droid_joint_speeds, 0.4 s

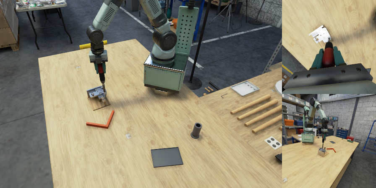R joints 49 23 2 118 -3 39 -73, 270 -334 246, -2 -1 -100, -46 89 0, 31. Camera 1030 166 841, -71 -24 -66, -32 95 1

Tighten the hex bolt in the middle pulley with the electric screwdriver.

[0.02, -0.02, 0.00, 0.04, 0.00, -0.02, -0.02, 1.00]
